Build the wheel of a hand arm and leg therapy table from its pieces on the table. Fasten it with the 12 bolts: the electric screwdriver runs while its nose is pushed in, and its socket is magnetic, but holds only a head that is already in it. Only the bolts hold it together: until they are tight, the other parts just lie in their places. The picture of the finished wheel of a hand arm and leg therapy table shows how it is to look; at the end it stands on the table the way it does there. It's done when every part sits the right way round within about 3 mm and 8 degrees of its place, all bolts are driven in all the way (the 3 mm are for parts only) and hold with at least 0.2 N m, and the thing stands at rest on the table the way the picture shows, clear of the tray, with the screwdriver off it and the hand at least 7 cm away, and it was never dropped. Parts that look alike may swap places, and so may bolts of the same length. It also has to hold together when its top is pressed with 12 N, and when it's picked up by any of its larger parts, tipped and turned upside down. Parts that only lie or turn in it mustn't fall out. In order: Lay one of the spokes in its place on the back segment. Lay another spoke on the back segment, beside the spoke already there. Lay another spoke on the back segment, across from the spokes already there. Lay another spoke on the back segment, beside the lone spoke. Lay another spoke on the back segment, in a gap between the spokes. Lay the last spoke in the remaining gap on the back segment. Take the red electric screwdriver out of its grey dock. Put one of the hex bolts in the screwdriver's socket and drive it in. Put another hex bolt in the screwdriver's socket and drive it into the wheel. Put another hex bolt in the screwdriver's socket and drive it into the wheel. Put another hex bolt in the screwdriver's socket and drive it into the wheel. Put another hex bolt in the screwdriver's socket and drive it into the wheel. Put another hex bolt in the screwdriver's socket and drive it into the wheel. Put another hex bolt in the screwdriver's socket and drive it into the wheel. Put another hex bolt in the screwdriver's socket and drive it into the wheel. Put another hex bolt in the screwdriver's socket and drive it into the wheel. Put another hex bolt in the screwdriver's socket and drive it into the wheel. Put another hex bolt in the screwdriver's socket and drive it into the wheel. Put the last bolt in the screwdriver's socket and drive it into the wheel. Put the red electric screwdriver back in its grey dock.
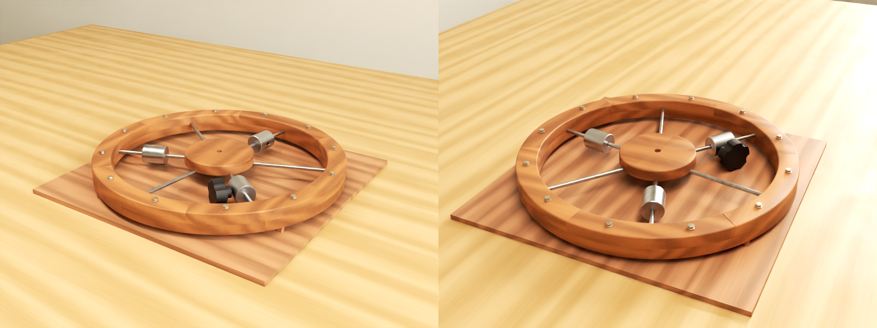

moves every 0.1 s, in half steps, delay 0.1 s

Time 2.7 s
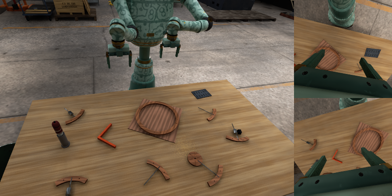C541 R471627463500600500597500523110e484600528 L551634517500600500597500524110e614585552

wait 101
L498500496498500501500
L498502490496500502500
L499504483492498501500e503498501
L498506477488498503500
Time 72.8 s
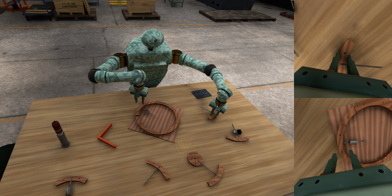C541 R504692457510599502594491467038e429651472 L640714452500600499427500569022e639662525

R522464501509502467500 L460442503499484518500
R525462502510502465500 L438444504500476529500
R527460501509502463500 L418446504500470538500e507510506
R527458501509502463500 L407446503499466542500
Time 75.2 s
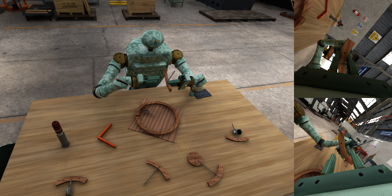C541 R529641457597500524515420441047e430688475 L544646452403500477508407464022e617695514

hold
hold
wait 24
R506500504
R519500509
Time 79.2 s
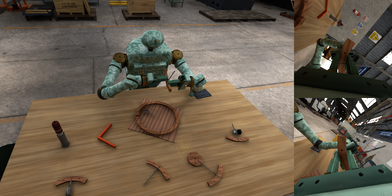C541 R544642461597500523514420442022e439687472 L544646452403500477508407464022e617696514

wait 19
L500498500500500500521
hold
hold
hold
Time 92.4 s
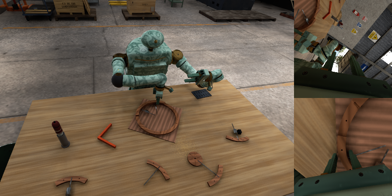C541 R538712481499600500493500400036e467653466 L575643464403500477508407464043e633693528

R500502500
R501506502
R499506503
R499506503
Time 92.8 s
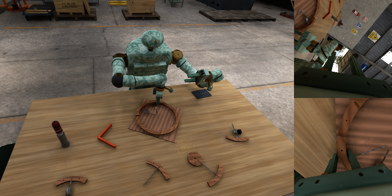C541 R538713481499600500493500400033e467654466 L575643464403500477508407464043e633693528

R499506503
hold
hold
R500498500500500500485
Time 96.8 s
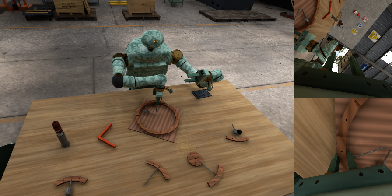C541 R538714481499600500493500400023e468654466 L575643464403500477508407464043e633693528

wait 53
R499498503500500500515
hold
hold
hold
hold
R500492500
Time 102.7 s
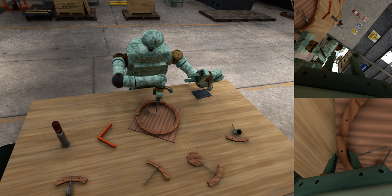C541 R538714482499600500493500400038e468654466 L575643464403500477508407464043e633693528

R501480502
R501466502
R501456502
R501444502
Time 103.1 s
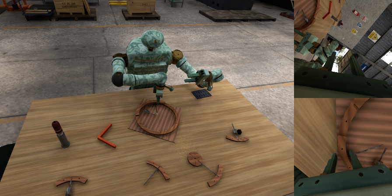C541 R538709482499600500493500400038e468652466 L575643464403500477508407464043e633693528

R498436501
R497440499
R499454498
R500474500
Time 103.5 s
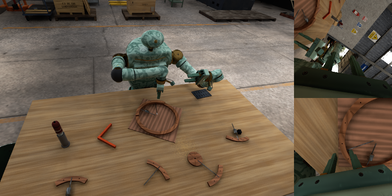C541 R538696481499600500493500400038e467642468 L575642464403500477508407464043e633693528

hold
hold
hold
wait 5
L499492507
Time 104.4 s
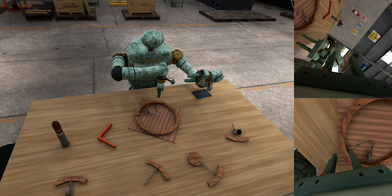C541 R538695481499600500493500400038e467642468 L575643464403500477508407464043e633693528

L499480516
L496464530
L491448544
L488438551
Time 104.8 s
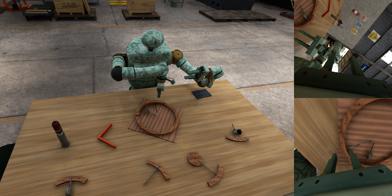C541 R538695481499600500493500400038e467642468 L574637468403500477508407464043e634692528

L485434555
L485444549
L490458535
L494474520498500501500
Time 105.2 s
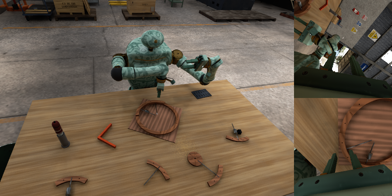C541 R538694481499600500493500400038e467642468 L571625479403501477508407464043e636686528

L498488510
hold
hold
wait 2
B500499499
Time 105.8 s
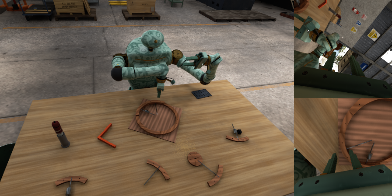C541 R538695481499600500493500400038e467642468 L571622481403500477508407464043e637685528

B501492494
R498498501 B503481487
B504469479
B505458472
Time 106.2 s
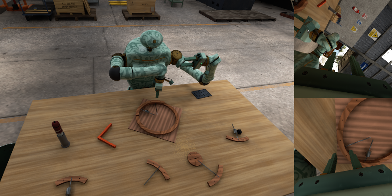C541 R529694479499600500490500401038e455642467 L563622477402500479508407464043e627685520

B506450466
B507443461
B507439458
B507437456
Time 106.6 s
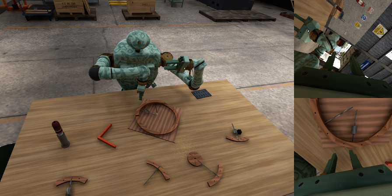C541 R500694471499600500481500402038e428642465 L533622466401500488504407464043e604685504

B507437457
B507440459
B507445462
B506452467
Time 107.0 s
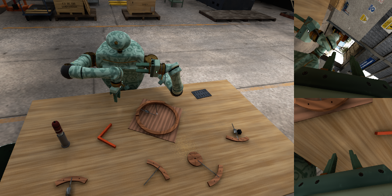C541 R454694464499600500467500406038e378642469 L485622454400500503499407463043e558685480

B505462474
B503473482
B502485490
hold
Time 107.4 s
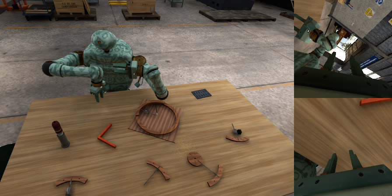C541 R430694463499600500460500408038e359642473 L461622451400500510496407464043e539685474

B502498498
B504495496
B506492494
B507490491
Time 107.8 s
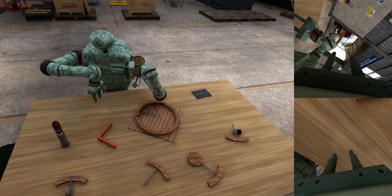C541 R427694462499600500459500409038e355642473 L459622450401500511496407464043e536685471

B509488489
B511485487
B513482485
B514480484
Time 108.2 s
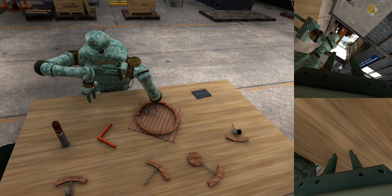C541 R419694459499600500457500410038e348642472 L450622446401500514495407464043e528685466

B515479482
B516477480
B517475479
B518474479
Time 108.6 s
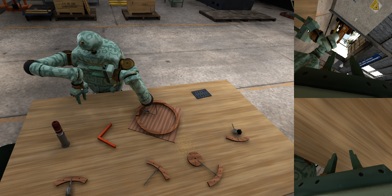C541 R400694455499600500451500413038e328642472 L430622440402500520493407464043e507685453

B519474478
B519473477
B519472477
B519473477
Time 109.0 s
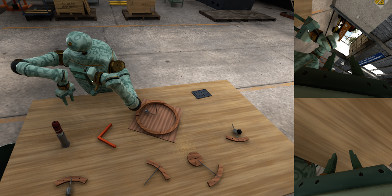C541 R379694451499600501445500416038e308642473 L408622434404500527490407465043e486685442

B519473477
B519473478
B518475479
B517476479
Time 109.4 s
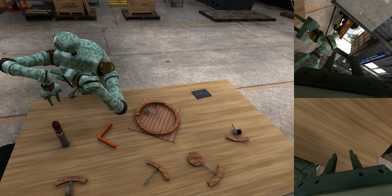C541 R361695449499600501440500420038e294642475 L388622430405500532488407465043e469685434

B516477480
B515478482
B514480484
B512483486
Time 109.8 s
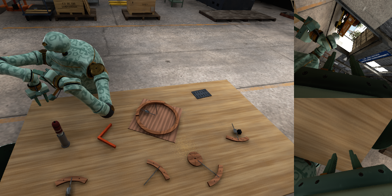C541 R340694448499600501435500424038e274642478 L366622427408500539486407466043e446685426

B511486487
B509488489
B507490492
B505492494
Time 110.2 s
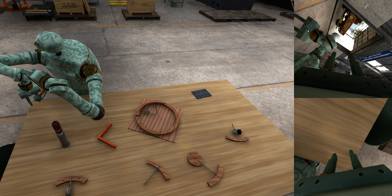C541 R329695447499600501433500426038e265642481 L355622426409500542485407467043e435685422

B503495496
hold
hold
hold
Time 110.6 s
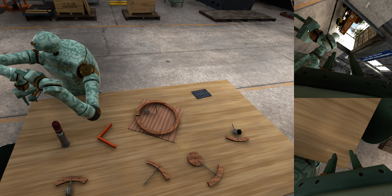C541 R326694448499600501432500427038e263642481 L351622426410500543484407467043e432685421

hold
hold
hold
hold
hold
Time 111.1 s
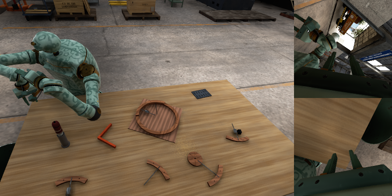C541 R326694448499600501432500427038e263642481 L352622426410500543484407467043e433685421

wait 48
L505502496499498498500
L510508484495496494500
L519514465488492488500
L530520445482486480500
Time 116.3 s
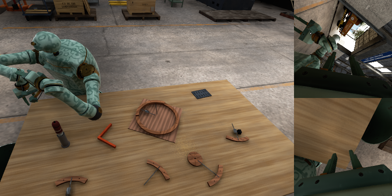C541 R326694448499600501432500427038e263642481 L354624422408506539481406470043e436682422

L540528429477482473500
L548534417473478470500
L552538412472478467500
L554542412474480466500
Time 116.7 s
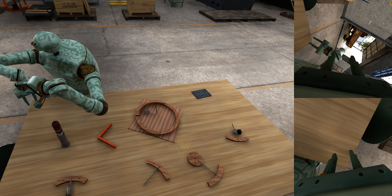C541 R326694448499600501432500427038e263642481 L362631407407529525467407482043e444674423

L554544412474480466500
L556548411474480466500
L559550412474480466500
L560552414473482464500
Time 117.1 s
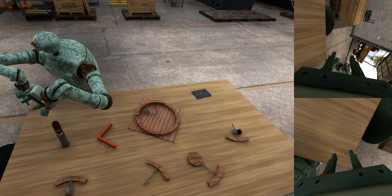C541 R326694448499600501432500427038e263642481 L376642385418557501443418494043e453662426

L558554414474484463500
L553554414475484465500
L549558414475484465500
L548564417477484464500
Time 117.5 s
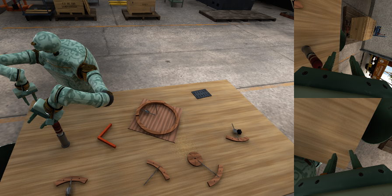C541 R326694448499600501432500427038e263642481 L388655366436574481424435500043e453657426

L549564419478484466500
L549562420478486466500
L550562422478486466500
L551562424480486465500
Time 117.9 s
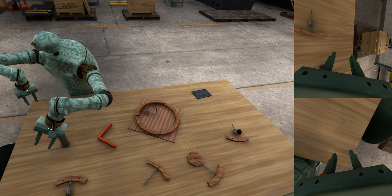C541 R326694448499600501432500427038e263642481 L400669349459584464410456499043e451658425

L552564426482488464500
L553566428482488466500
L551566428482488466500
L549568429482488466500
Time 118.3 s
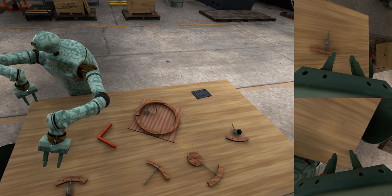C541 R326694448499600501432500427038e263642481 L411682335482586453403477495043e448659424

L543570434484490470500
L536574440486490474500
L528574454489492481500
L519570474492496488500
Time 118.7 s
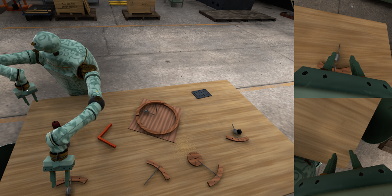C541 R326694448499600501432500427038e263642481 L420697321503583444401497489043e441664420

L508560490495498494500
L499544498497500497500
L495524502
hold
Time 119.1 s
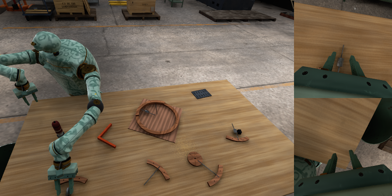C541 R326694448499600501432500427038e263642481 L422709319508581442401501488043e439670420

hold
hold
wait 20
L501504502
L500516504
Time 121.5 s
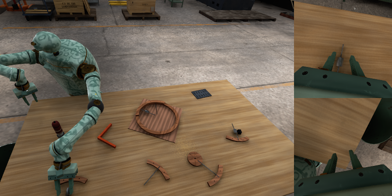C541 R326694448499600501432500427038e263642481 L422710319508581442401501488043e439670420

L501526508
L504532509499502503500
L506528508
L504514505500500500500
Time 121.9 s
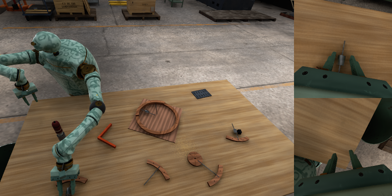C541 R326694448499600501432500427038e263642481 L423716320506581442401500489043e442674422

L501504502
L501500502
hold
L501498502500500500460
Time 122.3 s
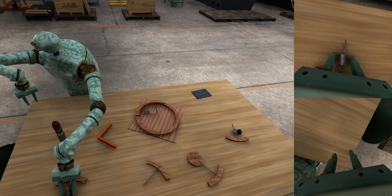C541 R326694448499600501432500427038e263642481 L423717321507581442401500489043e442674422

L500498500500500500460
L500498500500500500460
L499498503500500500490
L499498503500500500490
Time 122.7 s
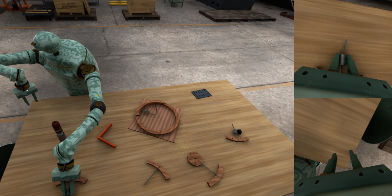C541 R326694448499600501432500427038e263642481 L423717320507581442401500489023e441674422

L501498502500500500490
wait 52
L501496502
R498496501500498496500 L501490502
R496490500501494493500 L500478504
